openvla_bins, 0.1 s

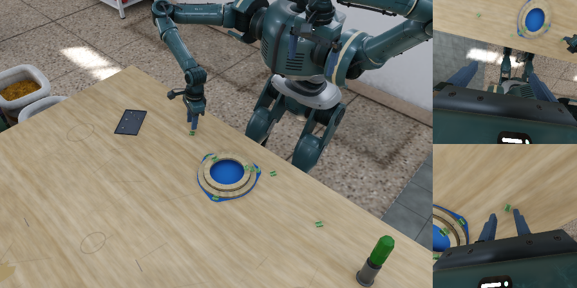R -95 -82 1389, -11 73 67, -39 -65 65, 36. L 254 -220 963, 3 70 72, -71 -49 50, 110. Base. Camera 1759, -3 -70 -72

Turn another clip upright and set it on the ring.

127 129 129 130 107 101 80 128 128 128 128 128 128 255 128 128 128
